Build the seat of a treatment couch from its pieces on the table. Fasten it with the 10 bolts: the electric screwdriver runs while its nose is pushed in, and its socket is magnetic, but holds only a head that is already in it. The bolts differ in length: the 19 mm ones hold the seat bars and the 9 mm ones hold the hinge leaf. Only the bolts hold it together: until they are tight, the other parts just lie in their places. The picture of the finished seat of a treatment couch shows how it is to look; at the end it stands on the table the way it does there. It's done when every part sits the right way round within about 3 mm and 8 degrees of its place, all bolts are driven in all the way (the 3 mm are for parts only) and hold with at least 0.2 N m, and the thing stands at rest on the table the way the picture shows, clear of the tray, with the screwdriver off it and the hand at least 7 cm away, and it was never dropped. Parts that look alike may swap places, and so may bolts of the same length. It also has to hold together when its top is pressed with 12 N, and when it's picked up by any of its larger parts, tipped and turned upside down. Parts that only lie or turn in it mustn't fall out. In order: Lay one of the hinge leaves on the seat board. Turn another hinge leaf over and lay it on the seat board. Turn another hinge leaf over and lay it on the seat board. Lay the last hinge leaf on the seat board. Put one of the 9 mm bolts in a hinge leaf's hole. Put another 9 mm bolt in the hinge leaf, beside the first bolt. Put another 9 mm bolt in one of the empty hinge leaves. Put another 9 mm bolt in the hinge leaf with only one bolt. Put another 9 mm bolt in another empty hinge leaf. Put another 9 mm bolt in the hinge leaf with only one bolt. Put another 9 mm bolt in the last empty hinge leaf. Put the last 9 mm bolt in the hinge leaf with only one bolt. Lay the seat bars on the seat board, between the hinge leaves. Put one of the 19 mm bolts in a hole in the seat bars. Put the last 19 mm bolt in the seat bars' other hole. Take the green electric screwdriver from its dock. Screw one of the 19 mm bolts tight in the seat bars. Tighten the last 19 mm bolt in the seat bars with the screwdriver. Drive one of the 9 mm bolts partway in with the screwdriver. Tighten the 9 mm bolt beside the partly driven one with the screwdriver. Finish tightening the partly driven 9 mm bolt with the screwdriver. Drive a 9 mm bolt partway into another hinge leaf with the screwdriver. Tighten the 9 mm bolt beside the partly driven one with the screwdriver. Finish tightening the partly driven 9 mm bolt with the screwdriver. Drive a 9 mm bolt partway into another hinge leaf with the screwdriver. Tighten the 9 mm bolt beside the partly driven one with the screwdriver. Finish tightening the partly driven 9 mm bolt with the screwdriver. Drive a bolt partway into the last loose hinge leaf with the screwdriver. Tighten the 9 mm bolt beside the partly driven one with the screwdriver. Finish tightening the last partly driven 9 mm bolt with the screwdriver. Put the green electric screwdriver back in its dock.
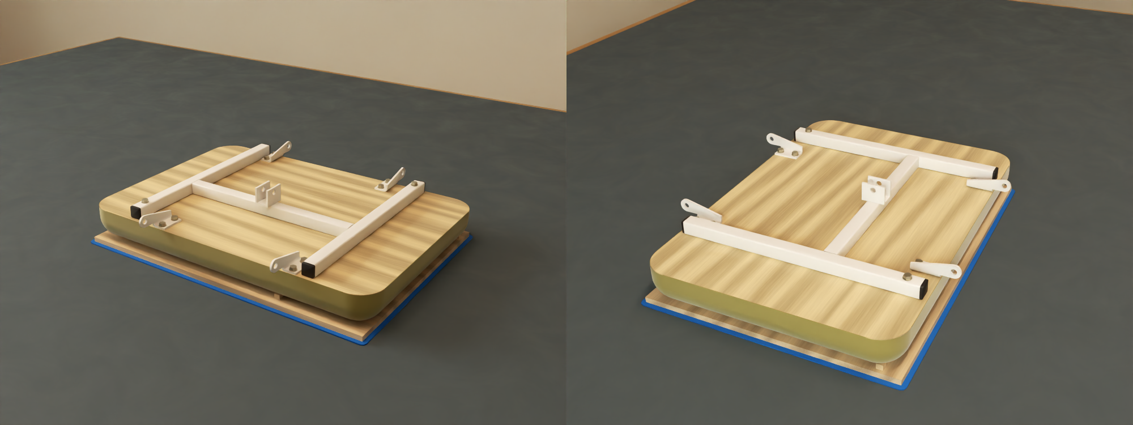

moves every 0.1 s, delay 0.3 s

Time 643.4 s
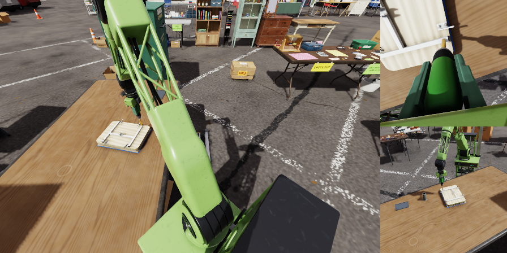C545 R411658441499600499520501598033e452505380

hold
hold
hold
hold
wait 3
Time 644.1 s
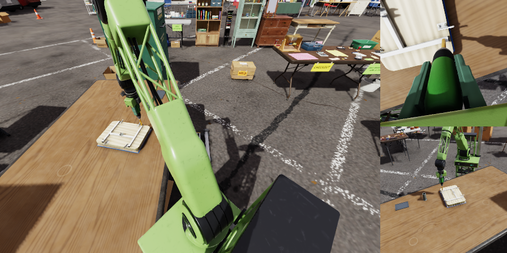C545 R411658441499600499520501598033e452505380

hold
hold
R500502500
R500501500
R500500500
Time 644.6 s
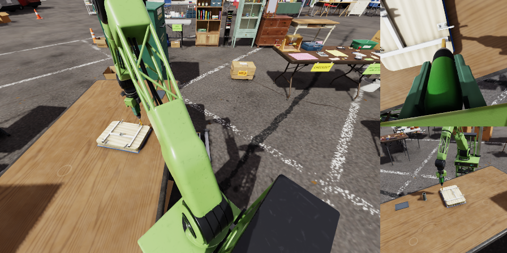C545 R411658441499600499520501598033e452505380

R500499500
hold
hold
hold
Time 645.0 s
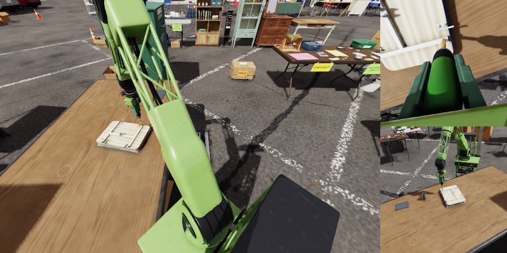C545 R411658440499600499520501598033e452505380

hold
hold
hold
hold
hold
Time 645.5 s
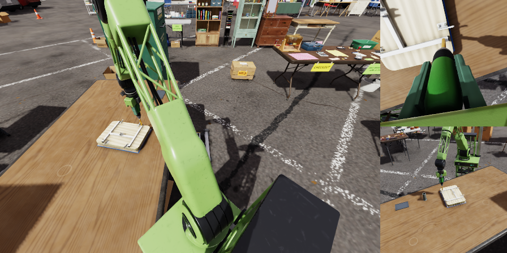C545 R411658440499600499520501598033e452505380

hold
hold
hold
hold
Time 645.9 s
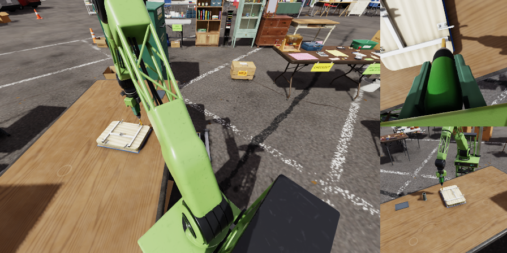C545 R411658440499600499520501598033e452505380

hold
hold
hold
hold
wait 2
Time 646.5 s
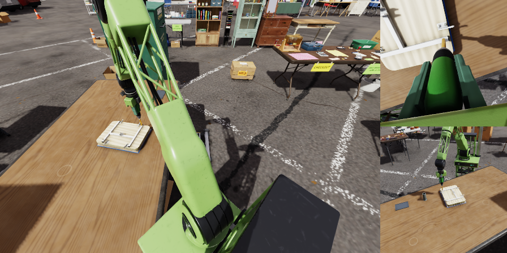C545 R411658440499600499520501598033e452505380

hold
hold
R500499500
R500497500
R500495500
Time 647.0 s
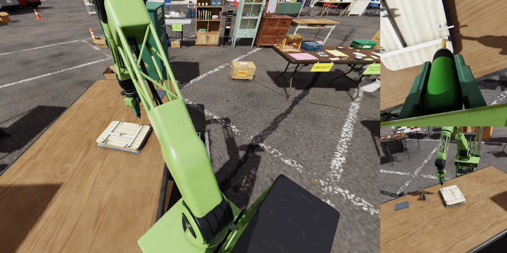C545 R411658440499600499520501598033e452505380

R500491500
R498489499
R492486495
R483484490
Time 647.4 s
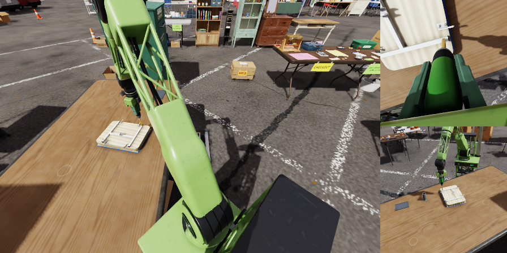C545 R411657440499600499520501598033e452505379

R473485483
R465490478
R460494475
R460496475
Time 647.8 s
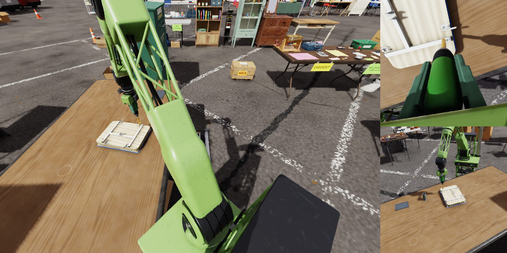C545 R406651438499600499520501598033e450501374

R460497475
R460497475
R460498475
R460500476
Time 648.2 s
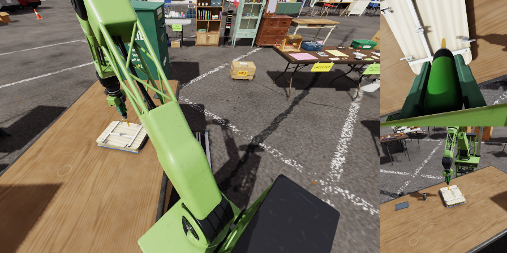C545 R392649428499600499520501598033e444501368

R460502476
R460503476
R463504476
R467505479
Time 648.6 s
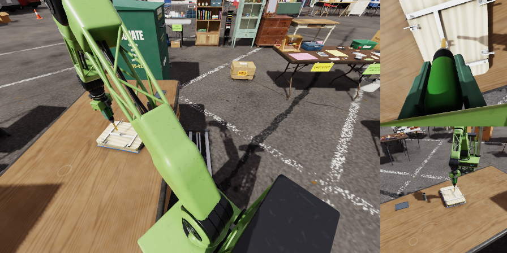C545 R372649416499600499520501598033e431504360

R477504486
R488503493
R496500497
hold
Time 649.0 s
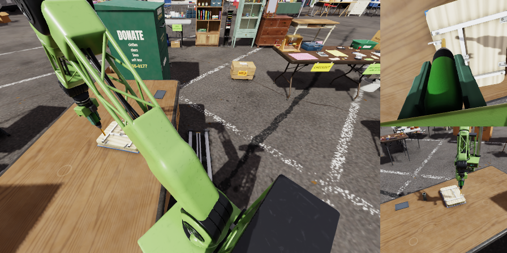C545 R357651407499600499520501598033e423507356

hold
hold
hold
hold
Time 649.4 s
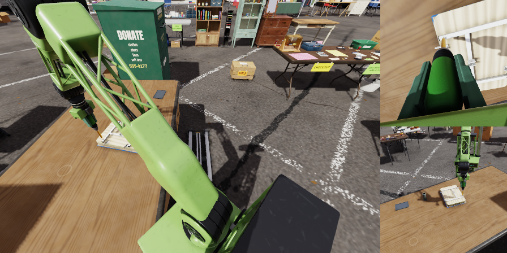C545 R355652406499600499520501598033e422508356

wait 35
R500500500
R500502500
R500504500
R500506500
R501507499
R501506499
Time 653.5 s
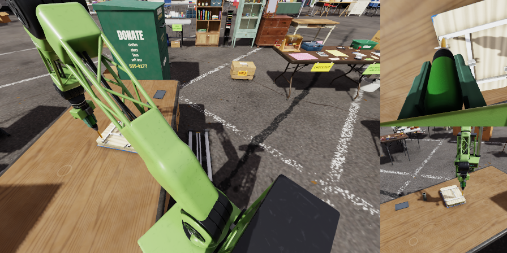C545 R355653406499600499520501598033e421508356

R500504500
R500502500
R500502500
hold
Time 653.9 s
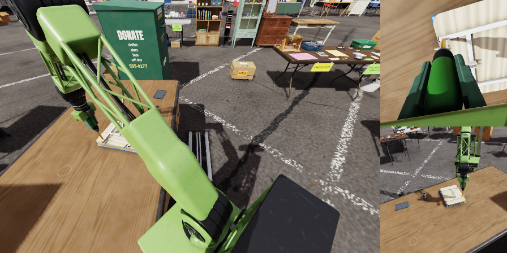C545 R355656406499600499520501598033e420509357

R500501500
R500500500
hold
hold
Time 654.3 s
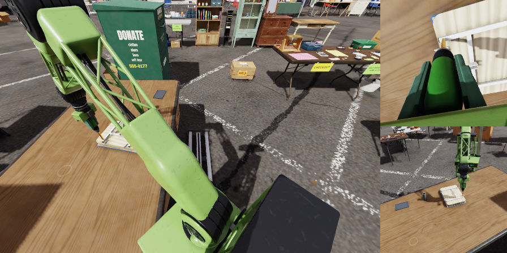C545 R355656406499600499520501598033e420510357

hold
hold
hold
hold
